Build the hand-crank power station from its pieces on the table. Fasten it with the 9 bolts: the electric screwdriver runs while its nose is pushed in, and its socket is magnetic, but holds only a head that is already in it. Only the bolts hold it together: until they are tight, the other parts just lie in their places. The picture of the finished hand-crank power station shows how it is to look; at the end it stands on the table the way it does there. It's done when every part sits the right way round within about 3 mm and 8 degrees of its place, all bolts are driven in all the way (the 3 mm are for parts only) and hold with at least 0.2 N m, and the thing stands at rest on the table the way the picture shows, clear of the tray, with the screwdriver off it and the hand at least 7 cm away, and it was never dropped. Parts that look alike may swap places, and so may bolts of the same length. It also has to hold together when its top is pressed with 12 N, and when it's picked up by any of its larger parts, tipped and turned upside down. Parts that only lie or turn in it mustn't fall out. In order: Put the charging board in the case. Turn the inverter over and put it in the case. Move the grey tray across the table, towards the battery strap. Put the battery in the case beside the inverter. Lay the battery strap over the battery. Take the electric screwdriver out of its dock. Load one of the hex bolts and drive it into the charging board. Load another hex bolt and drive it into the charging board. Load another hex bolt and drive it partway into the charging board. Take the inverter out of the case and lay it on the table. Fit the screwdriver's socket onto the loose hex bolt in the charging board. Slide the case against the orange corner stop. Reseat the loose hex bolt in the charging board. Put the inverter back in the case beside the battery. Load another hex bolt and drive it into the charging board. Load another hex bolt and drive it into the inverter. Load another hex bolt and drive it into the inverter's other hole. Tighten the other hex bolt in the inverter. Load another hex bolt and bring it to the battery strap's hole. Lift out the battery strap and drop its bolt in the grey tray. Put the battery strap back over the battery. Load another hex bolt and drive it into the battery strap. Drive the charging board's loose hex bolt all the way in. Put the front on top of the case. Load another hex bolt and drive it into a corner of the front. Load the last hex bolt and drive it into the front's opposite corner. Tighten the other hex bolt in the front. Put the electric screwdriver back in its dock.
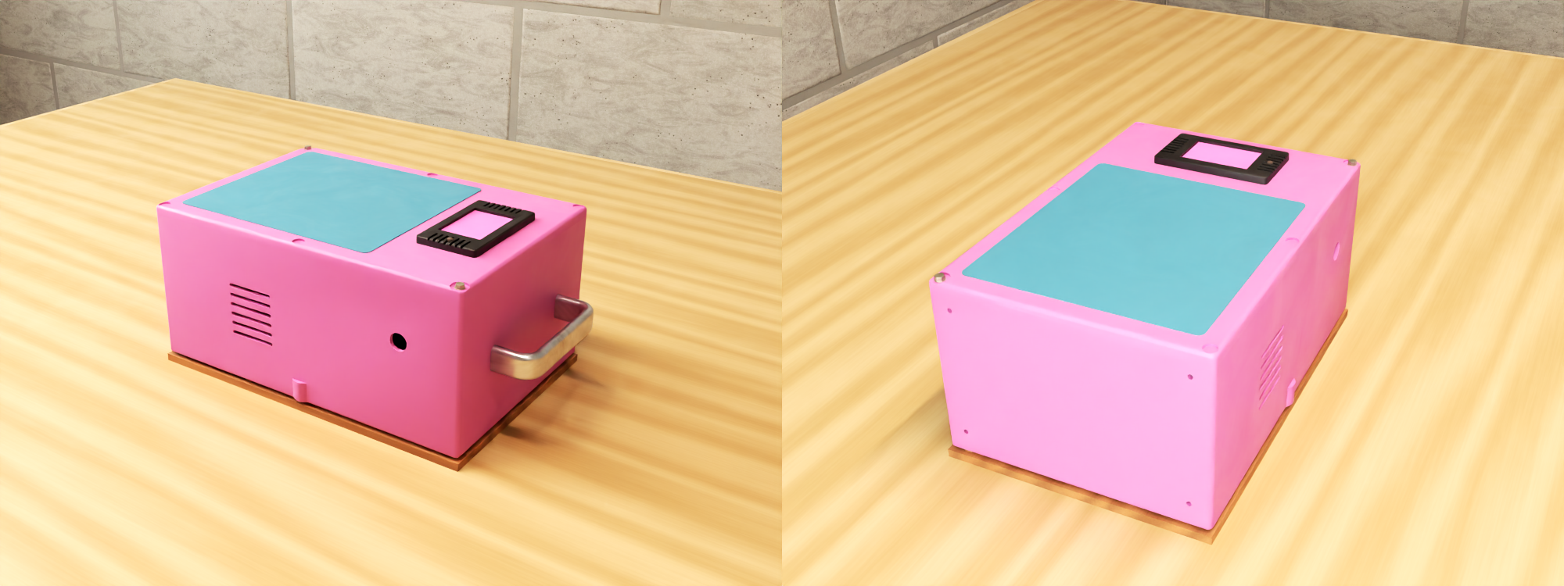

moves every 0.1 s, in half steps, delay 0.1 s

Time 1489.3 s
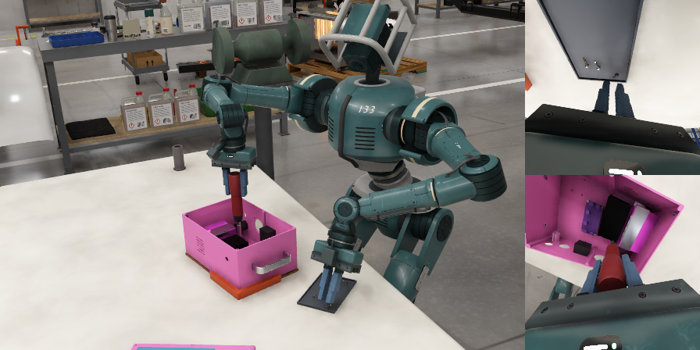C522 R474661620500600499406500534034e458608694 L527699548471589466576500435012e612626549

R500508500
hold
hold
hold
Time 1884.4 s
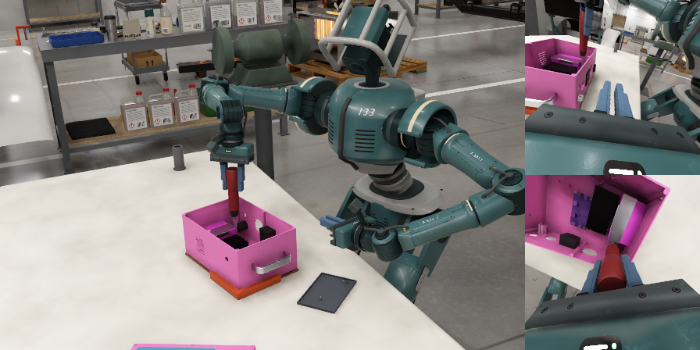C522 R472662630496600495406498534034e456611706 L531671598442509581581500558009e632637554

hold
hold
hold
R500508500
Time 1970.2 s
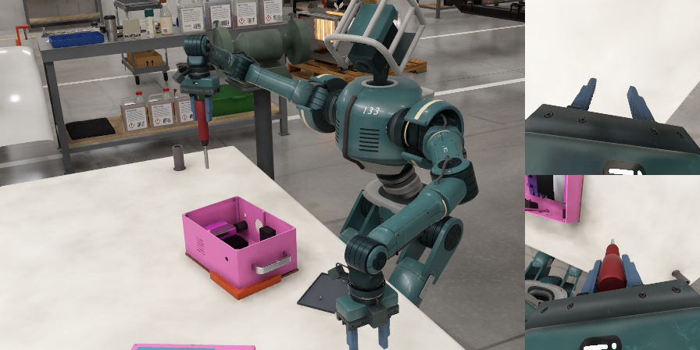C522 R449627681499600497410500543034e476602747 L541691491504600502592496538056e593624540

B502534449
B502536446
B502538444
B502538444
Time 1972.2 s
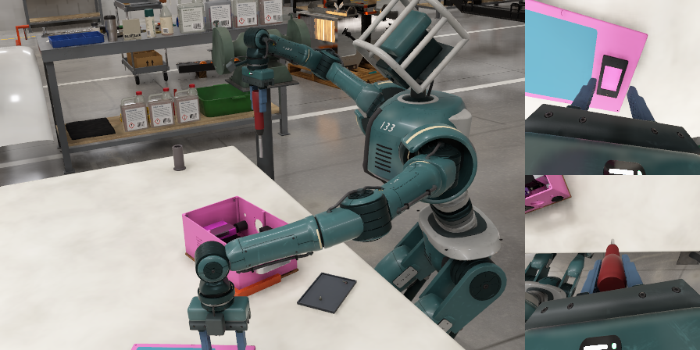C522 R490626700498600498444500583034e546602743 L473691490504600500599496486056e542624506

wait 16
L500502500
L498506500
L498514500
L498524500
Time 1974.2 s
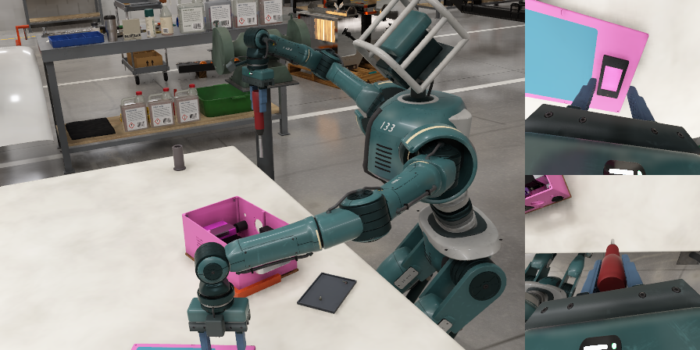C522 R490626700498600498444500583034e546602743 L472692490504600500599496486056e542624506

L498532500
L498532500
L500528500
L500518500
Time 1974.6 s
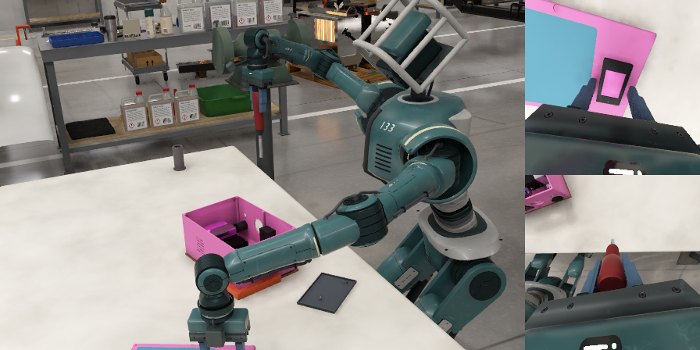C522 R490626700498600498444500583034e546602743 L472698490504600500599496487056e541627507

L502510500
hold
hold
L500502500500500500460
L500502500500500500460
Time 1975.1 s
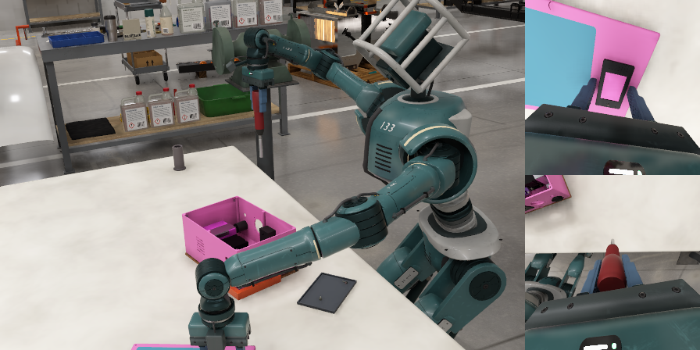C522 R490626700498600498444500583034e546602743 L472700490504600500599496486056e541628507

L500502500500500500460
L500502500500500500490
L500502500500500500490
L500498500500500500490
L500492500
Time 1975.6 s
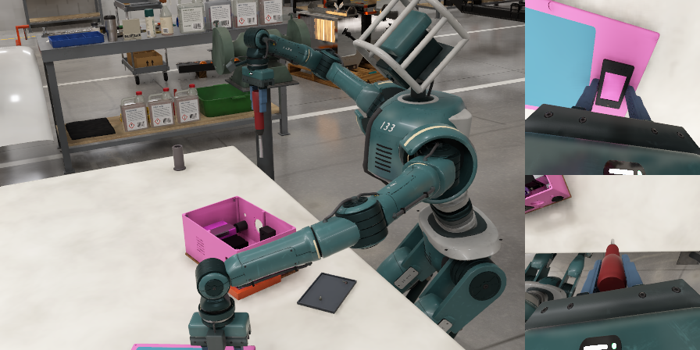C522 R490626700498600498444500583034e546602743 L472700490504600500599496486048e541628507

L500478500
L498464500
L498456498
L500458498
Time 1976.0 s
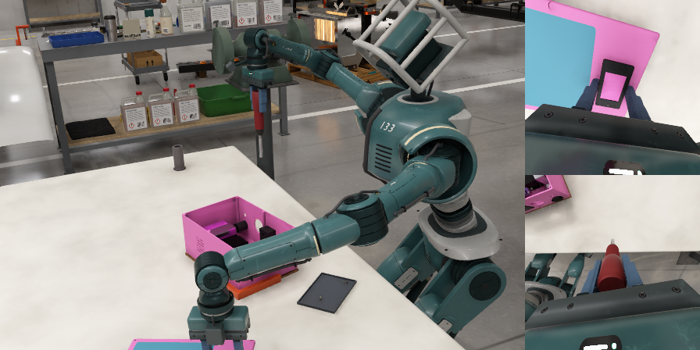C522 R490626700498600498444500583034e546602743 L472695490505600500599495486048e541626507

L500466500502500502500
L500476502
L500486502
hold
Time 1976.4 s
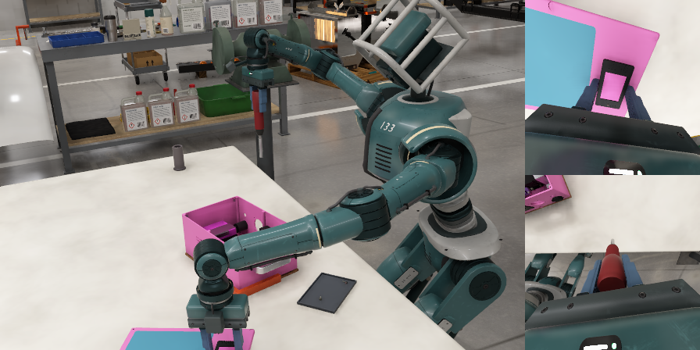C522 R490626700498600498444500583034e546602743 L472689490504600500599496486048e542623506

L498498500500500502500
hold
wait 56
L500496500
L500490504500502502500
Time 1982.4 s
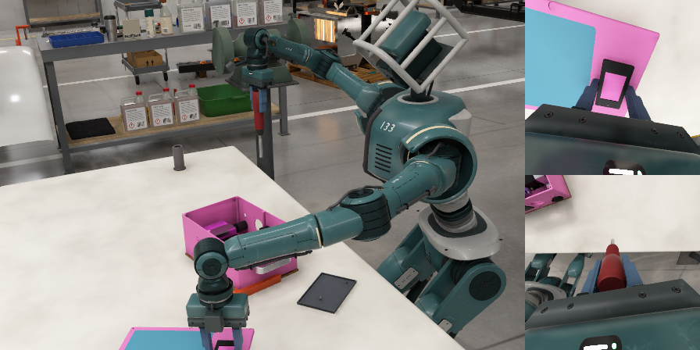C522 R490626700498600498444500583034e546602743 L472689490504600500599496486048e542623506

L500480512500506502500
L497462528500510502500
L494446544500514502500
L494436560502516502500
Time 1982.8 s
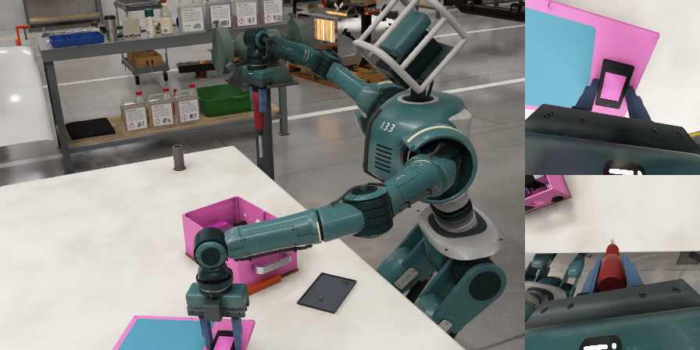C522 R490626700498600498444500583034e546602743 L472683494504600500598496481048e543621505

L493438570502518502500
L493446582502518502500
L491452592500516502500
L490458596500516502500e485472517
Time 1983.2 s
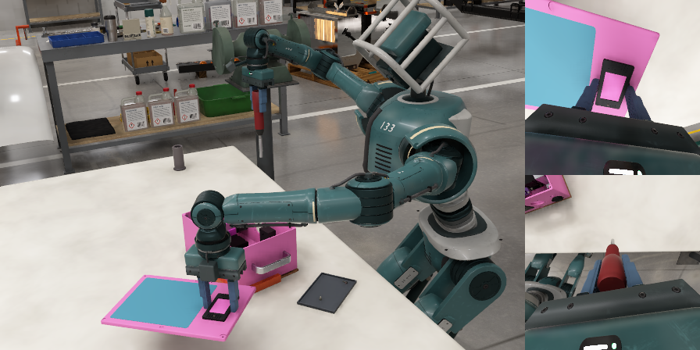C522 R490626700498600498444500583034e546602743 L470671510503600500595498469048e544616505

L492464596502516502500
L494470596502514502500
L494474600502514502500
L492476602502514502500
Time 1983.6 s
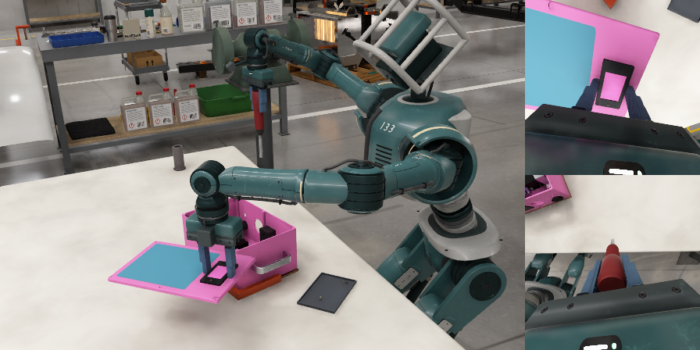C522 R490626700498600498444500583034e546602743 L469665530502600499591498458048e540611509

L490478602502514502500
L490482602500514502500
L492484604500516502500
L492488604502516502500e466486551
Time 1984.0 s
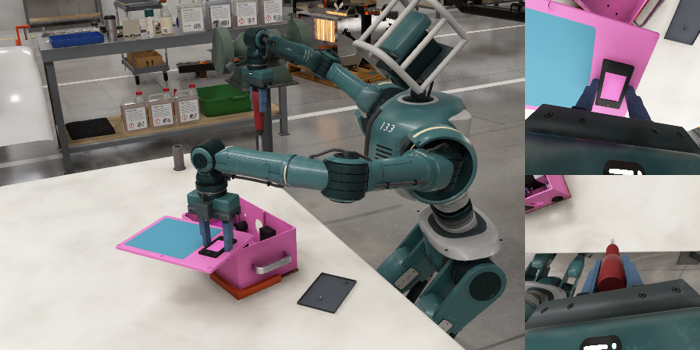C522 R490626700498600498444500583034e546602743 L466661552501600499586499449048e534609517

L492492600502514502500
L492492598502514502500
L492494598502514502500
L490498596500514502500
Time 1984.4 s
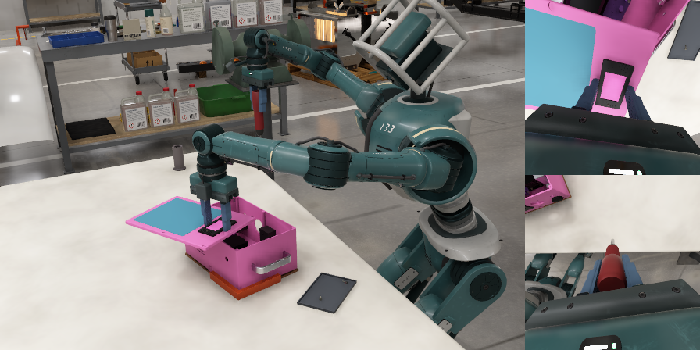C522 R490626700498600498444500583034e546602743 L465659573501600500580499440048e526606528

L490500598500516502500
L490502598502518502500
L492506598502518502500
L495510594502520502500
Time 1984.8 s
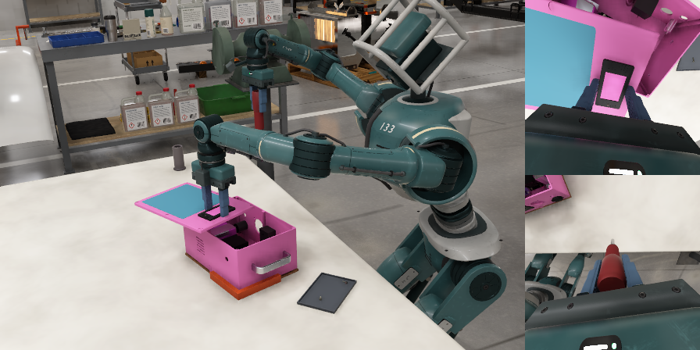C522 R490626700498600498444500583034e546602743 L463660594500600500572500431048e520607543

L495514584500522504500
L496512564500518504500
L498510544502514502500
L499504520
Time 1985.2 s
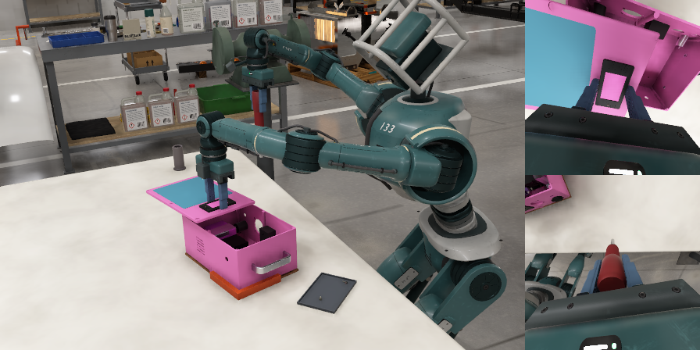C522 R490627700498600498444500583034e546602743 L462663610499600499562500421048e517609558

L500500506
hold
hold
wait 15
L506498496
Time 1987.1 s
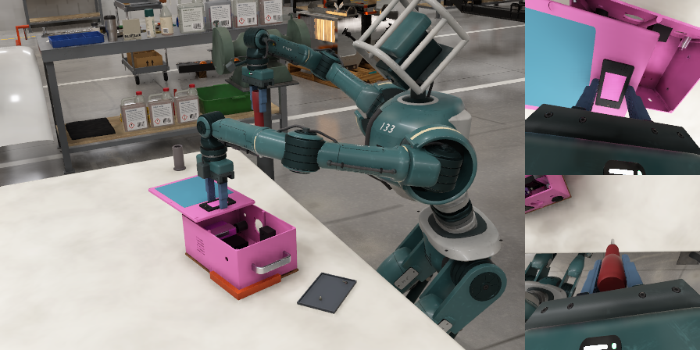C522 R490627700498600498444500583034e546602743 L462663612499600500560500420048e516610560

L514500489e503490478
L529500473
L546502458
L558502448502502500500
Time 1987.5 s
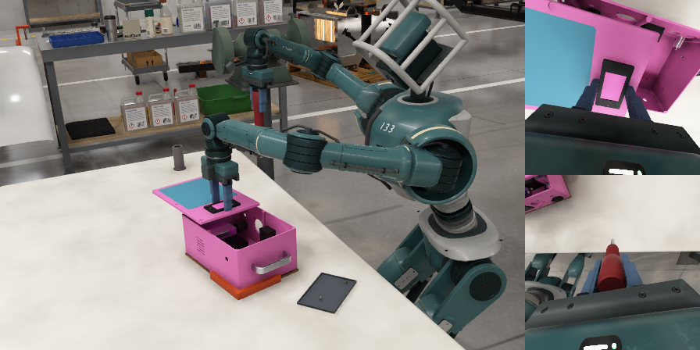C522 R490627700498600498444500583034e546602743 L466664608498600500560501420048e517608554

L566502444
L568504442
L564508440
L552512446500500498500
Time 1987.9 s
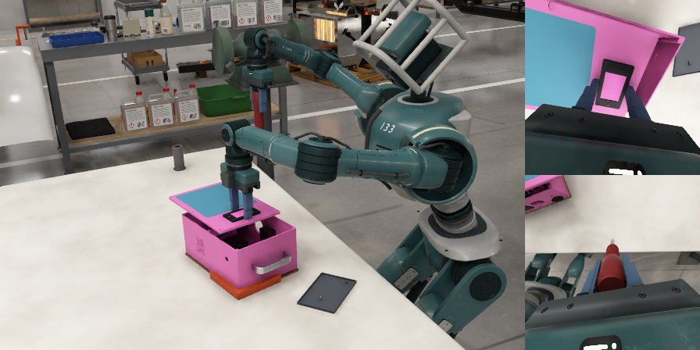C522 R490627700498600498444500583034e546602743 L480665596498600500559501420048e522607536

L540514457
L525514473
L515514485
L506512492502500500500
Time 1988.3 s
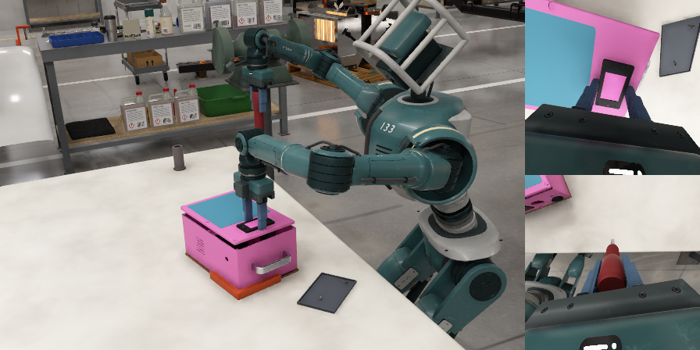C522 R490626700498600498444500583034e546602743 L487668588499600500560500420048e528608526

L502508498
L500504500
hold
hold
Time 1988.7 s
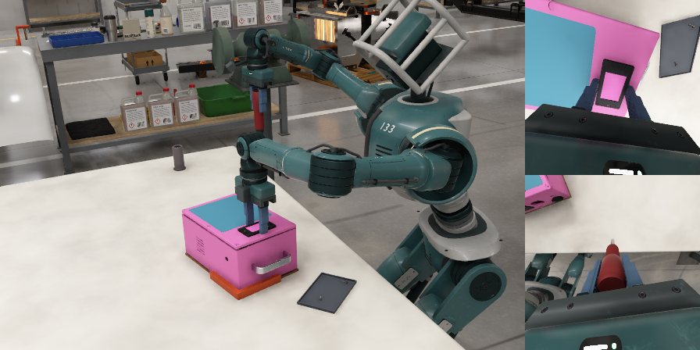C522 R490626700498600498444500583034e546602743 L488670588499600500559501420048e528609524

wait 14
L500500500
L500502500
L500504498
hold
L500504500500500500514
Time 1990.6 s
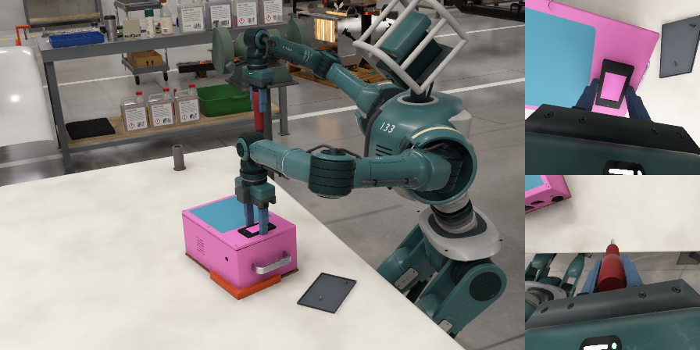C522 R490627700498600498444500583034e546602743 L488671587499600500559501420048e528609524

L500502500500500500507
hold
hold
hold
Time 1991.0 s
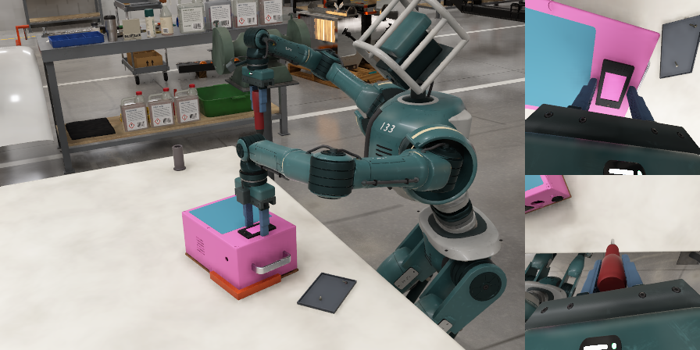C522 R490627700498600498444500583034e546602743 L488671587500600500559501420055e528610524

hold
L500500500
L500496500
L500488500
L500474500
L502466500e504476502
L502462500
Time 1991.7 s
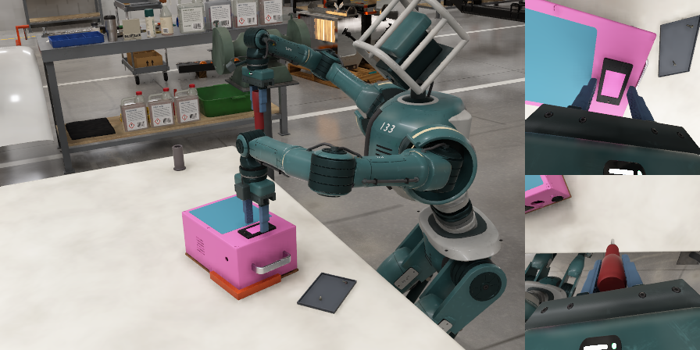C522 R490626700498600498444500583034e546602743 L488667587500600500559501420055e528608524

L500464500
L500472500
L500480500
hold
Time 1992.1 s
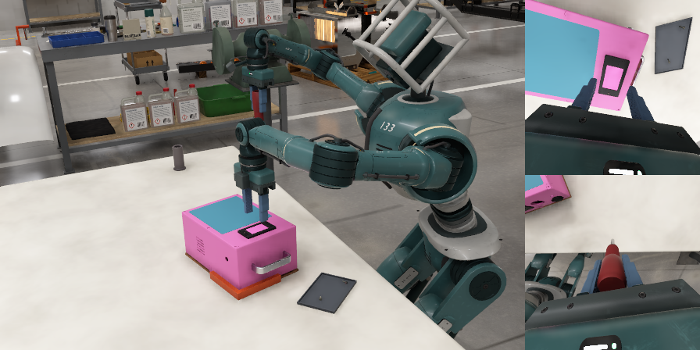C522 R490627700498600498444500583034e546602743 L488661587500600500559501420055e529604524

hold
L500500500
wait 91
B499502501
B498506502
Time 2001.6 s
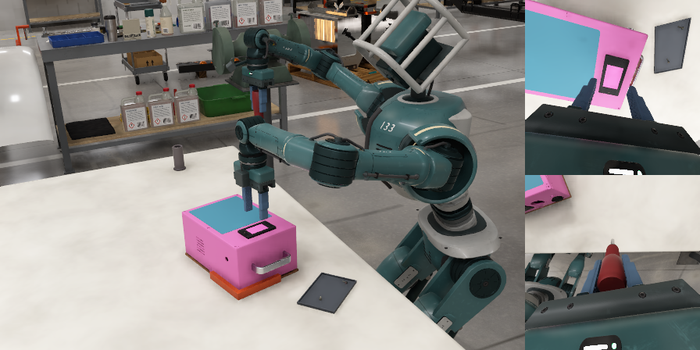C522 R490626700498600498444500583034e546602743 L488660587500600500559501420055e529604525

B496511504
B494517506
B491521508
B490526510
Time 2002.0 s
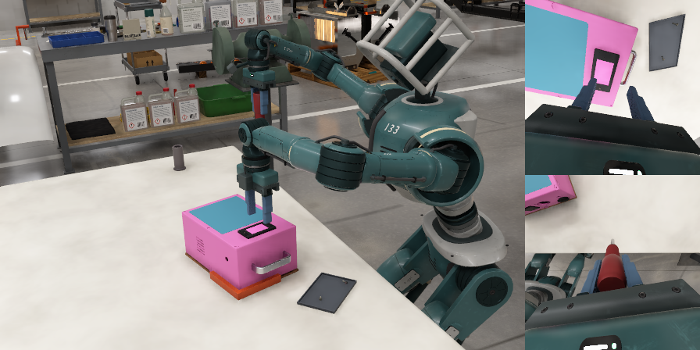C522 R491627693498600498443500582034e546602738 L491660581500600500561500420055e532604520

B489529511
B488532512
B486535513
B485537514
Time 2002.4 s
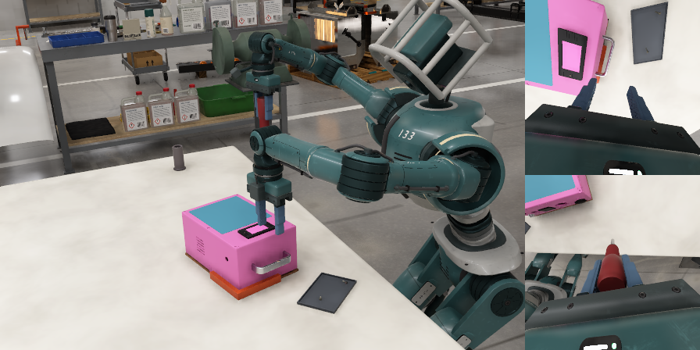C522 R495627677498600498440500580034e548602725 L498660565500600500563501422055e541604506

B485537515
B485537515
B485537514
B486536513
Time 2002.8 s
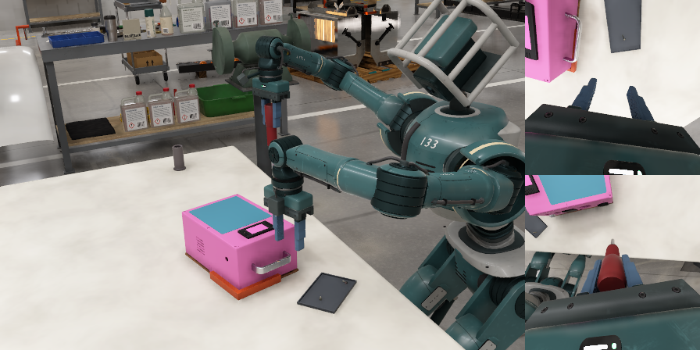C522 R500626657498600498437500577034e551602708 L508660545499600500566501425055e554604489

B487535513
B488531513
B489528511
B490525509
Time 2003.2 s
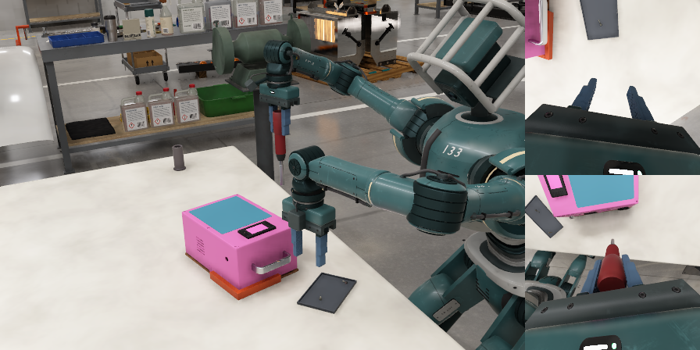C522 R505626640498600498434500575034e555602691 L518660528499600500569501428055e566604473

B492520507
B494516506
B496510505
B498505503
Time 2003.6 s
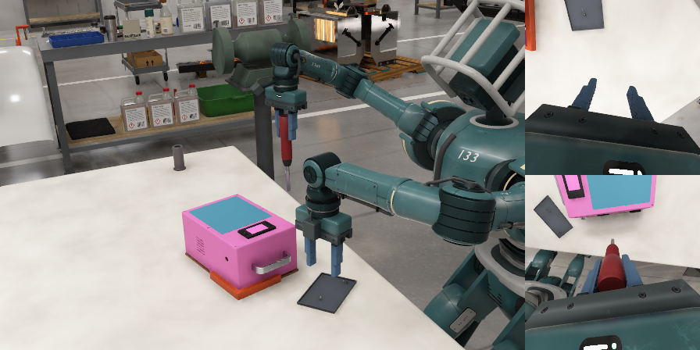C522 R509626630498600498432500573034e558602682 L524660518499600500571501429055e574604463

hold
hold
hold
hold
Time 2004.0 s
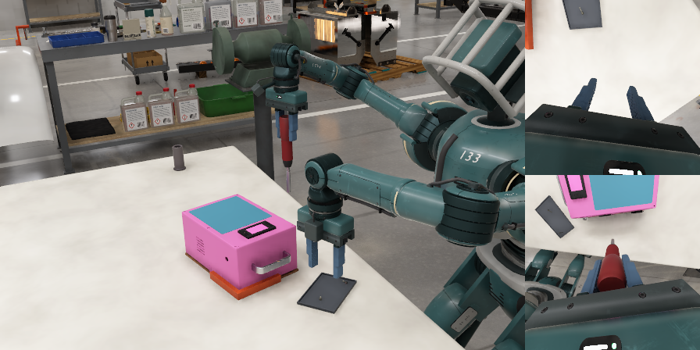C522 R509626629498600498432500573034e558602680 L524660518499600500571501430055e575604462

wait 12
L500500500500498500460
L500500504500488500460
L500502510500476500460
L501502516500458500467
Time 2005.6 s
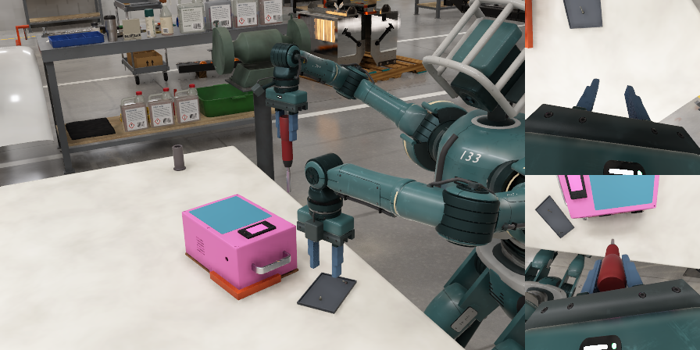C522 R509626629498600498432500573034e558602680 L524660518500600500573501432042e575604462

L501504522500442500500
L501508526500434500500
L499510526500430500500
L501514526500426500500e489488520
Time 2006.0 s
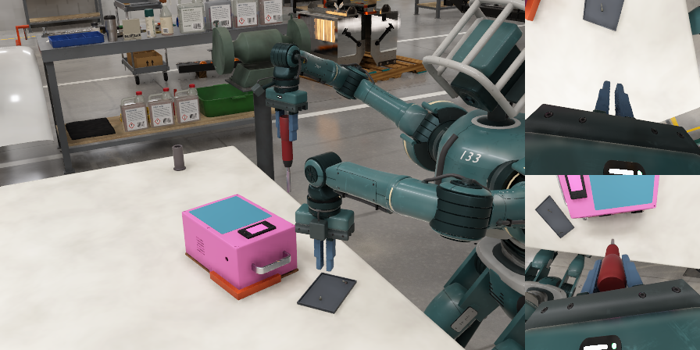C522 R509626629498600498432500573034e558602680 L524661522499600500593500465008e573603465

L501516528500424502500
L501518528500426502500
L499522528502426500500
L501524526502426500500
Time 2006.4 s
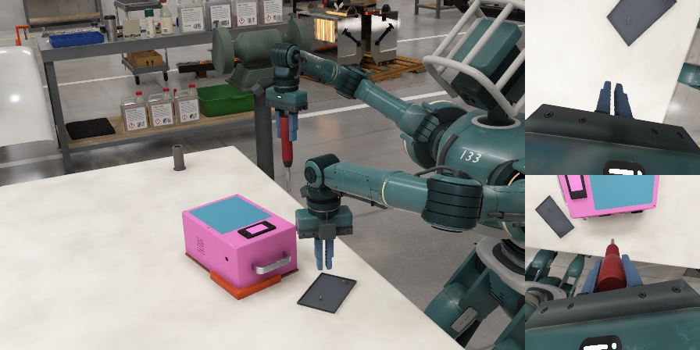C522 R509626629498600498432500573034e558602680 L524664528499600499598501518008e570601469

L503526528500426500500
L503526528500426500500e487494526
L501530530500424500500
L499528528500426502500
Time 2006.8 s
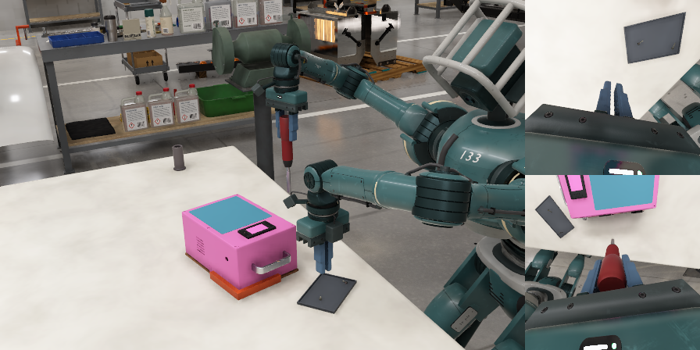C522 R509627629498600498432500573034e558602680 L525670534500600499575501566008e567601474

L501530528500426500500
L501530528502426500500
L499532528502426500500
L499534528500426500500
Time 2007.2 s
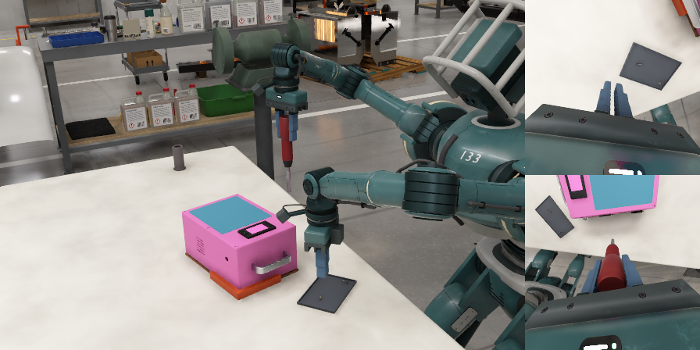C522 R509626629498600498432500573034e558602680 L524676540500600499530501595008e564601479

L499536528500426500500
L499534528500426502500e487500536
L501534528500426500500
L501534528500426500500
